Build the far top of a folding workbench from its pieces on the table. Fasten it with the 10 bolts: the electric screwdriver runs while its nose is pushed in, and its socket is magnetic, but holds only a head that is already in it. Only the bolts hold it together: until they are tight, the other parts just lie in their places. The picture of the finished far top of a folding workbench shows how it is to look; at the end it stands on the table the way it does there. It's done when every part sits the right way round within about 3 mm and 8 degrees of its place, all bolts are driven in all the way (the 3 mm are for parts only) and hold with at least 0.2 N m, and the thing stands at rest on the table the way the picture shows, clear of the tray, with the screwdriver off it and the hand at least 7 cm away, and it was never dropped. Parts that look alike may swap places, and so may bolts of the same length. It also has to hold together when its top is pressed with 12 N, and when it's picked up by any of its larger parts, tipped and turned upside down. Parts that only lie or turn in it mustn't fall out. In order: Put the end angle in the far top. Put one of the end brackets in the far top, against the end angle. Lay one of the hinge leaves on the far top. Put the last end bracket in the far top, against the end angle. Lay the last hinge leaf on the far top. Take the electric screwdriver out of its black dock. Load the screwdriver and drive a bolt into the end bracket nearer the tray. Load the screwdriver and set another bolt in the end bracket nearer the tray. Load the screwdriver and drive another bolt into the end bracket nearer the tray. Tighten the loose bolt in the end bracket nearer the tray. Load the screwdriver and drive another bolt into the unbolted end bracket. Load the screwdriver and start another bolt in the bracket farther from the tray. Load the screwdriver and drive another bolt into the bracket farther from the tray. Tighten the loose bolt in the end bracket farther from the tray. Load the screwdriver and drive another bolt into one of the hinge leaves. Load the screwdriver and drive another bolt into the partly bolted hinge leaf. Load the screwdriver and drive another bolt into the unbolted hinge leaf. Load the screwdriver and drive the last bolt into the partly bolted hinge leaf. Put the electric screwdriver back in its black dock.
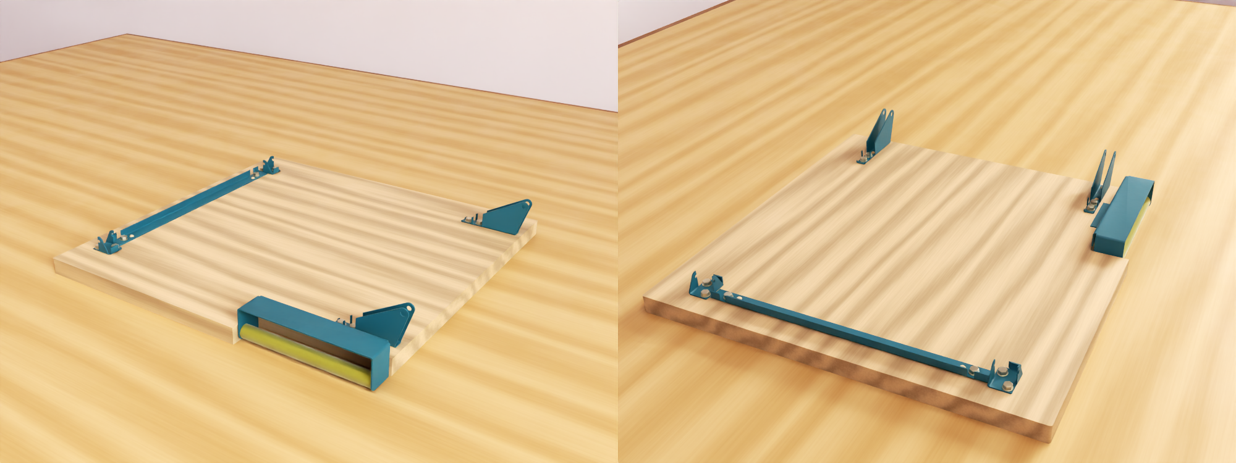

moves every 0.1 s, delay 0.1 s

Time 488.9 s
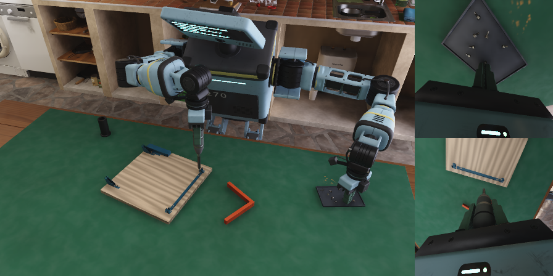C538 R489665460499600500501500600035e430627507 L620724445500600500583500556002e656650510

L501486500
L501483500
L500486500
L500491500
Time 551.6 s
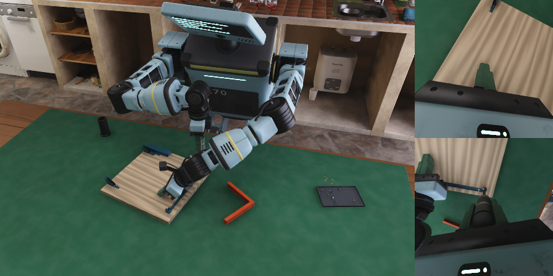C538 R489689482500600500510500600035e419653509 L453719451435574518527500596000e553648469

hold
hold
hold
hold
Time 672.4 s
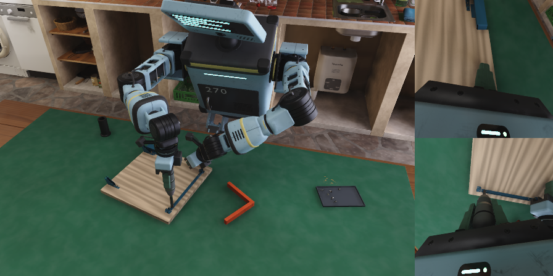C538 R465690437497600500510500599035e430640504 L477719493453574548572501570000e568638466

hold
Re500510500
hold
hold
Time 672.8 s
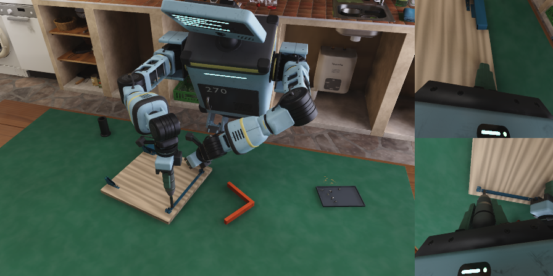C538 R465690437497600500510500599035e430642504 L477719493453574548572501570000e568638466

R500503500
R500502500
R500497500
R500492499
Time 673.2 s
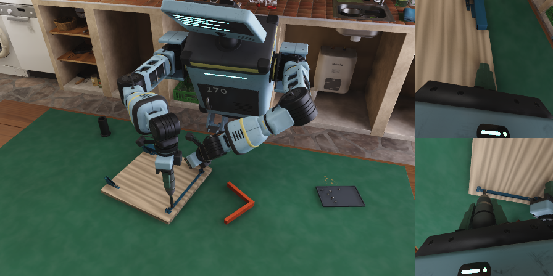C538 R465690437497600500510500599035e430642504 L477719493453574548572500570000e568638466

R500488500
R500483500
R499485500
R499488500
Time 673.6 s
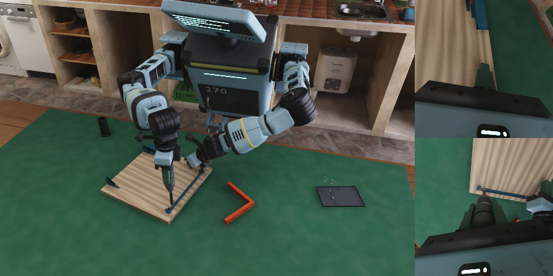C538 R465685437497600501510500599035e431640504 L477719493453574548572500570000e568638466

R499492500
R500495499
hold
hold
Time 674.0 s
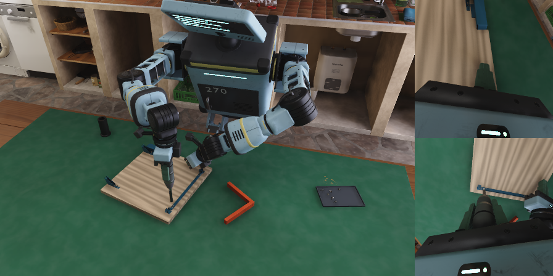C538 R465682437497600501510500599035e431638504 L477719493453574548572500570000e568638466

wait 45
L500503500500500500514
L500499500500500500512
L500492501
L501480501
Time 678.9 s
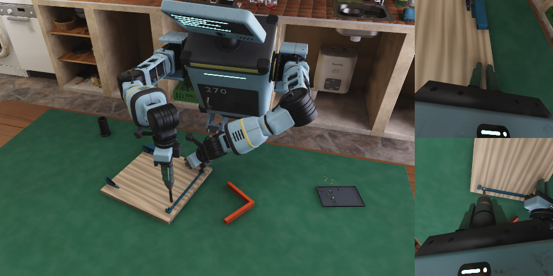C538 R465682437497600501510500599035e431638504 L477719493453574548572500570012e568638466

R501497502 L504473499500498498500
R504496504 L511475497502494495500
R508493507500499500500 L520481494504490491500e512471504
R515489513500498500500 L530490491506484487500
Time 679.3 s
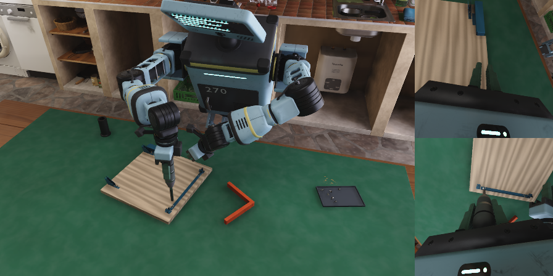C538 R466681438497600501510500599035e431638504 L481709492454576547567495574012e571629467

R521484520500498500500 L539496487507479483500
R525481526500497500500 L546501485508475481500
R528478529500497500500e498484503 L548501483508473481500e527478508
R528478530501497500500 L550503483508472481500e532486507
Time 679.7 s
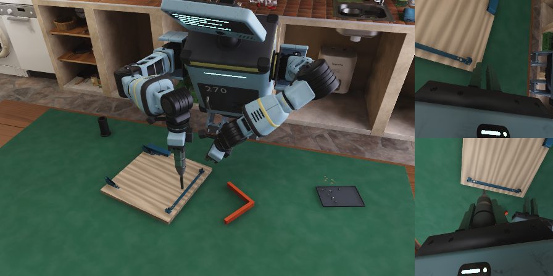C538 R477673449497600500506500600035e429632506 L501707485460583540528470591012e583614470

R526479528501497500500e502481503 L551503483507471481500e535490507
R522482523e503479503 L550503482506471481500e534491508
R517486517500498500500e504481503 L548503483506471482500e532493509
R511491511 L546501483505470483500e532495511
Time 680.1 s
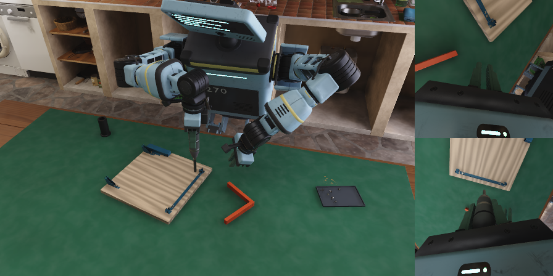C538 R486666459496600500502500600035e429626507 L521708479467588533483460590012e595611473

R506495506 L546500482504469484500e532496512
L547500482504469484500e535500512
R501498500 L548499483503469485500e539506513
L548499484503468485500e542511516
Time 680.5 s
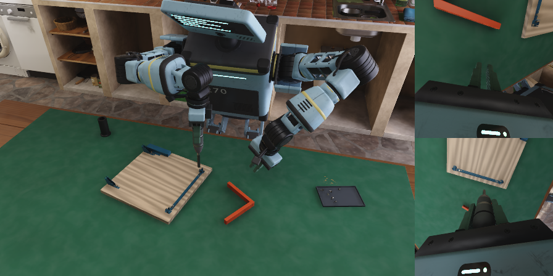C538 R488664461497600500501500600035e430623507 L542708471474593525435464567012e611609478

L548499485502467486500
L549500484501467487500
L550500483500467488500e541521521
L550501483499467488500e539527522
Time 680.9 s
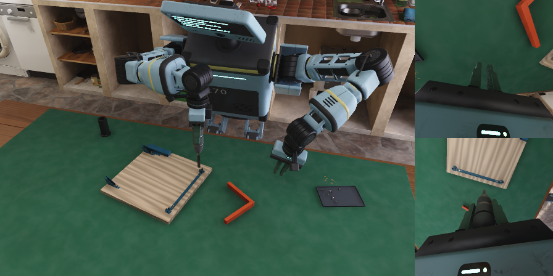C538 R488664461497600500501500600035e430624507 L563708464482597517405479524012e629615487

L550501482499467489500e535529523
L549502482498467490500e531530523
L548501481497466490500e526529523
L547501482497467491500e521528522
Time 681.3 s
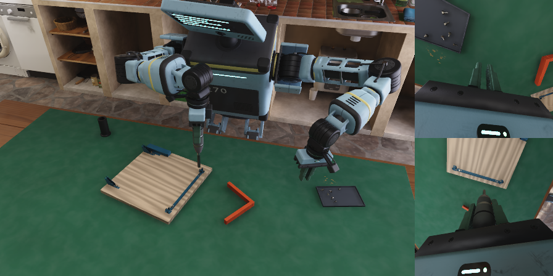C538 R488664461497600500501500600035e430623507 L588708456492599507406495468012e648631500

Re501499500 L544501484496470493500
L537502487496475494500e513519516
L529507490497481496500
L517515495499489497500
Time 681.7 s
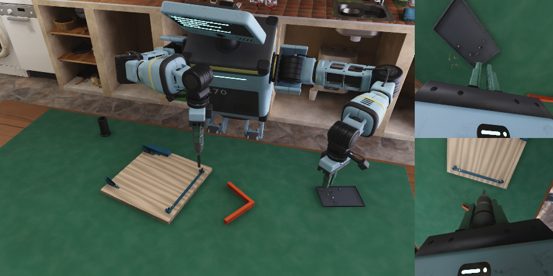C538 R488665461496600500501500600035e430624507 L604710451499600501425500434012e654640507

L507516496499495499500e500508499
Re500497500 L503515498
L502509499e500505499
Re500497500 L500504499
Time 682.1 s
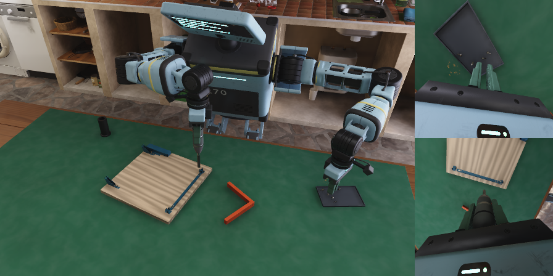C538 R488664461496600500501500600035e430624507 L606715449500600500428500431012e654641507

Le501506501
Re500495501
Le501505501
hold
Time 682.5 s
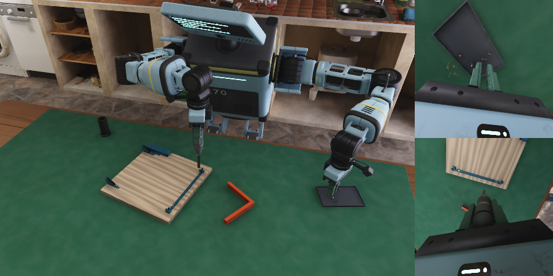C538 R488664461496600500501500600035e430624507 L606716449500600500428500431012e654642507

hold
hold
hold
hold
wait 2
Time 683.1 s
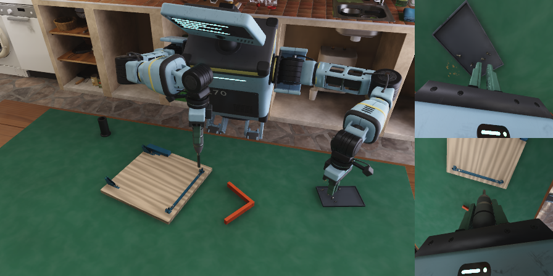C538 R488664461496600500501500600035e430624507 L606716449500600500428500431012e654642507

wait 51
L501501500500500500505
L501502500
L502505499
L502509498e500506500
L502511499500500501500
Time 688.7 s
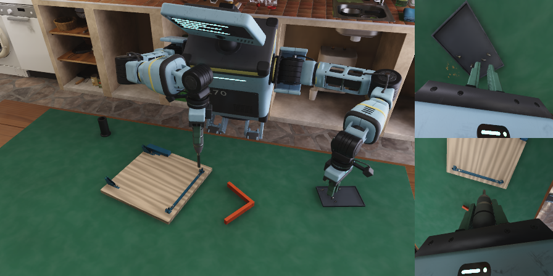C538 R488664461496600500501500600035e430624507 L607717449500600500428500431017e654643507

L501510500
L501508500
L501506500
L500503500
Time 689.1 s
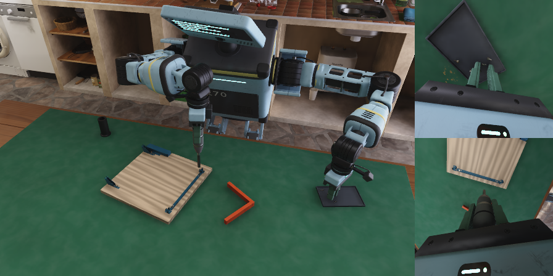C538 R488664461496600500501500600035e431625507 L607722449499600500428499431017e654645507

L500502500
hold
L500501500
L500501500
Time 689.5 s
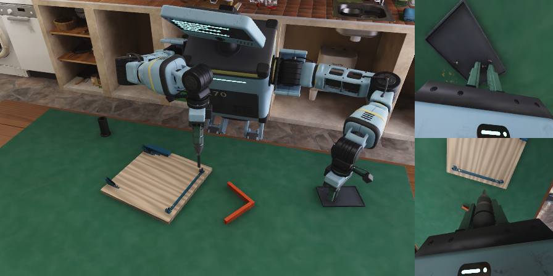C538 R488664461496600500501500600035e431625507 L607723449499600500428499431017e654645506

hold
L500500500500500500483
hold
hold
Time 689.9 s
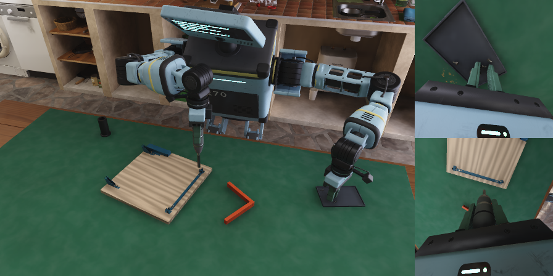C538 R488664461496600500501500600035e431625507 L607723449499600500428499431012e654645506

hold
L500500500499502500500
L499500500499507500500
L498500500500513500500
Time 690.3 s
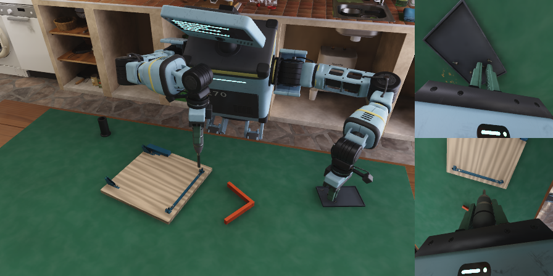C538 R488664461496600500501500600035e431625507 L607723449499600499427499432010e654645506

L497499500500519500500
L496499500500523500500
L496500500500524500500
L496500500500521500500
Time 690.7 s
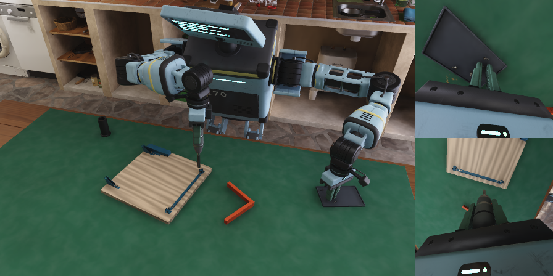C538 R488664461496600500501500600035e431625507 L606723448499600499411499454010e653645506

L497500500500514500500
L499500500500508500515
L500500500500504500507
hold
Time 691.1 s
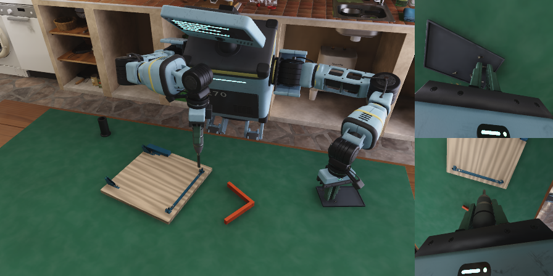C538 R488664461496600500501500600035e431625507 L605723448499600500403499476017e653645505

hold
L500499500500499500500
L501495500
L501493500500496500500
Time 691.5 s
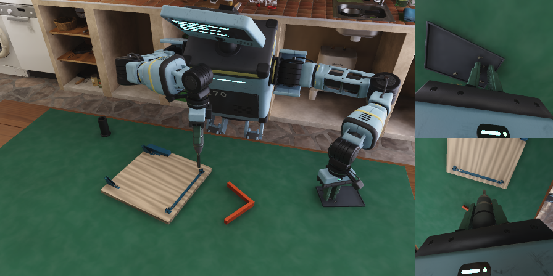C538 R488664461496600500501500600035e431625507 L605723448499600500403499477017e653645505

L500494500500491500500
L499496499500485500500
L498497499500477500500
L498498499500471500500
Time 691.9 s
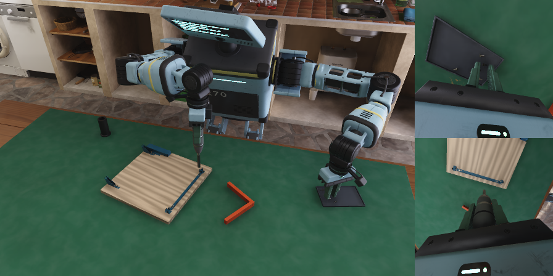C538 R488664461496600500501500600035e431625507 L605721448499600500407499464017e653645505

L498498499500468500500
L498499500500466500493
L498499501501465500500
L498499501501464500500e499497498
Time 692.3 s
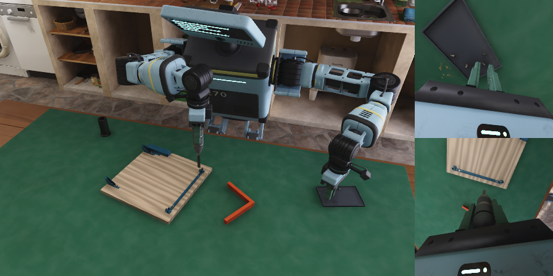C538 R488664461496600500501500600035e431625507 L604720448499600499434499425011e653645505

L498499500500464500500
L498500500500466500500
L498500500501468500500
L498499499501472500500
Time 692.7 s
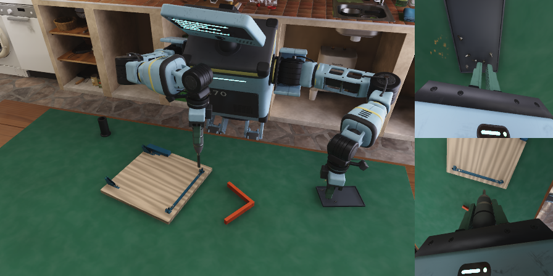C538 R488664461496600500501500600035e431624507 L603720448499600499483499402010e653644504

L498500500500478500500
L499500500500483500500
L499500500500489501500
L499500500500494500500
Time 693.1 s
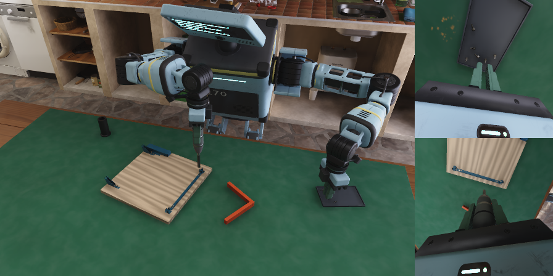C538 R488664461496600500501500600035e431624507 L602719448499600500518500402010e652645504

L500500500500498500500
hold
hold
hold
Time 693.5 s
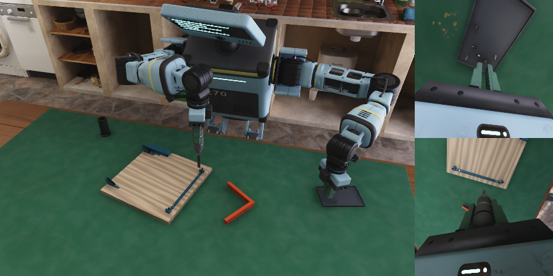C538 R488664461496600500501500600035e431624507 L602719448499600500523500403010e652645504

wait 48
L500500501500500500503
hold
L500500500500502500500
L500501499500504500495
L500501500500506499500
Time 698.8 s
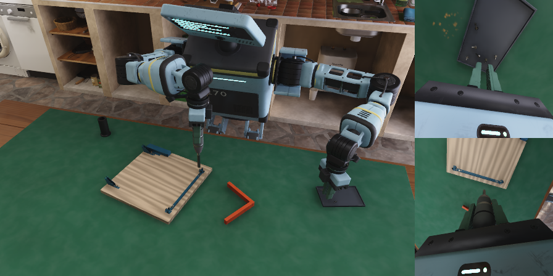C538 R488664461496600500501500600035e431624507 L602719448499600500522500402013e652645504

L499502500500508499500e498496498
L499503500500509500500
L499504500500509500500
L500505501500507499500
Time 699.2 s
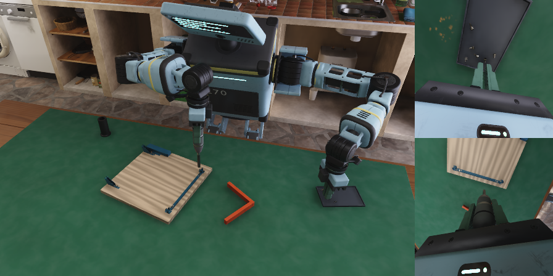C538 R488664461496600500501500600035e430623507 L602720448499600500511500401006e652644503

L500504500500505499500
L500505500
L500505500500501500500
L500503500
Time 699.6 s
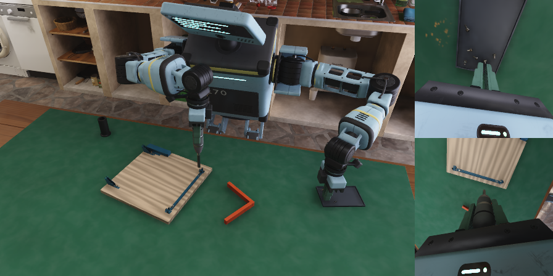C538 R488664461496600500501500600035e430624507 L602722448501600500503500400006e651644502

L499502500
hold
L500501500
hold
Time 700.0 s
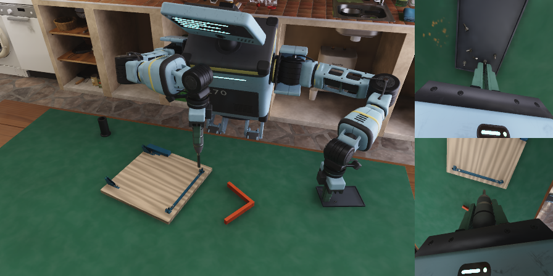C538 R488664461496600500501500600035e430624507 L602724448500600500503500400006e651644502

hold
L500500500500500500494
hold
hold
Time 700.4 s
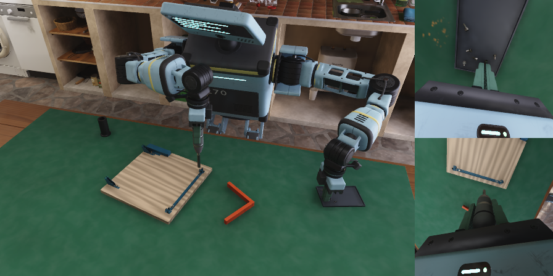C538 R488664461496600500501500600035e430624507 L602724448500600500503500400000e651644502

L500498500
L500494500
L500488500
L500484500
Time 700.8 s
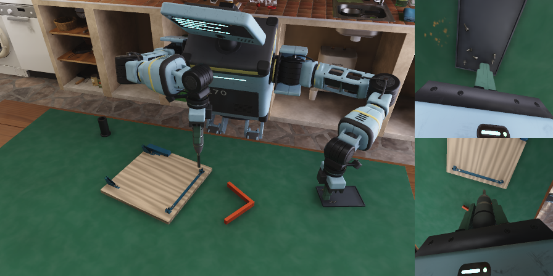C538 R488664461496600500501500600035e430624507 L602722448501600500503500400000e651644502

L500485501
L500489501
L500494500
hold
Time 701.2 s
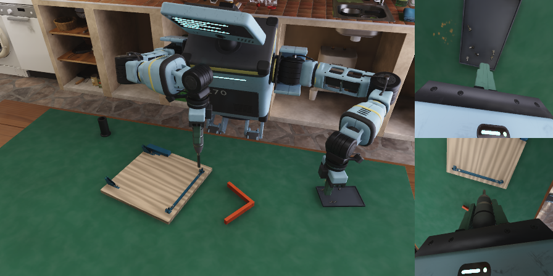C538 R488664461496600500501500600035e430624507 L602716448500600500503500400000e652644503

hold
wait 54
L500500500500500500514
L500500499500500500509
L501502498500501500500
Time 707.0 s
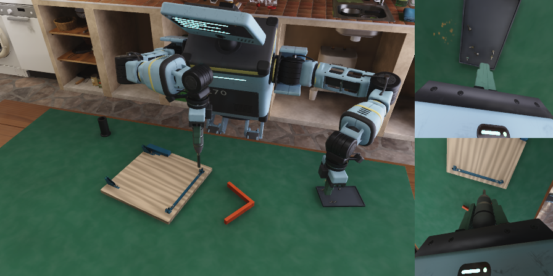C538 R488664461496600500501500600035e430624507 L602716448500600500503500400002e652643503

L501504496500503500500
L501507494500505500500
L502509493499505500500
L502511493500505500500
